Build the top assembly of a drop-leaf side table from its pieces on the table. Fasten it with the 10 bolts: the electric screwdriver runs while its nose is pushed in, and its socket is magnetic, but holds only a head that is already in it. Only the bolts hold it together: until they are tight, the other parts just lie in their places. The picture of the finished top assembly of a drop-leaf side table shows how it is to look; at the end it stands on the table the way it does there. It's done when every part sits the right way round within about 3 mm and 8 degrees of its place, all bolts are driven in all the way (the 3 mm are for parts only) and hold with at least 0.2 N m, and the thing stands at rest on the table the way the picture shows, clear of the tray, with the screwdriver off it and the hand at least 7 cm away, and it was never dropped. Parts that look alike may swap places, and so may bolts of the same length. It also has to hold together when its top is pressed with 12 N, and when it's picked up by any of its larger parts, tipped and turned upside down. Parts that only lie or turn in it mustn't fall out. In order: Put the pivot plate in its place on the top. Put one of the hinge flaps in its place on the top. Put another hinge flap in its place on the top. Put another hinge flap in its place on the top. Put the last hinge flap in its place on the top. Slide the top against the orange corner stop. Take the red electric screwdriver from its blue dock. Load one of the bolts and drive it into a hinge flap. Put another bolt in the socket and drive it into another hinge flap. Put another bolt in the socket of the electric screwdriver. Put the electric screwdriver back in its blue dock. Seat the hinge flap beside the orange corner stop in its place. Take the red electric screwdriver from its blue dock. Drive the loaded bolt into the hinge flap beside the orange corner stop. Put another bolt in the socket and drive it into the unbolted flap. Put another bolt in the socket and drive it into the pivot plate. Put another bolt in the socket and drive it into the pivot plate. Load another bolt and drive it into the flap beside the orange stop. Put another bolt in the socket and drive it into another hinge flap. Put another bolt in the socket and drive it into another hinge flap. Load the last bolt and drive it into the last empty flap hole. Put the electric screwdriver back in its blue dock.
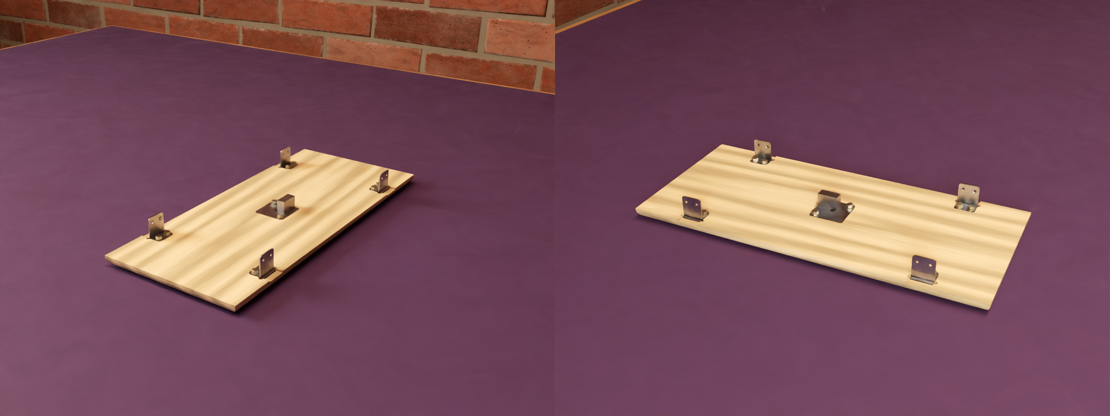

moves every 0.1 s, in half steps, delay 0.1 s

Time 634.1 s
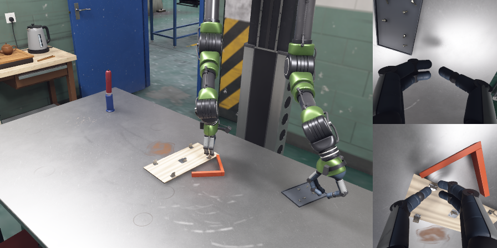C527 R529700568503600497472498404013t500484645i512515646m488514646e528603629 L619691484500600496568497427012t500515630i512486631m488486631e613610582

L500498503
hold
hold
hold
hold
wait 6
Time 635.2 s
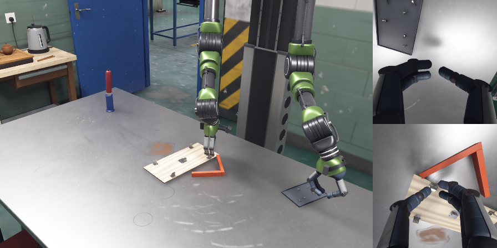C527 R529700568503600497473498404014t500484645i512515646m488515646e528602628 L619691484500600496568497427012t500515630i512486631m488486631e613610582

hold
hold
hold
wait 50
R497498503500502500500
R484492510500512500500
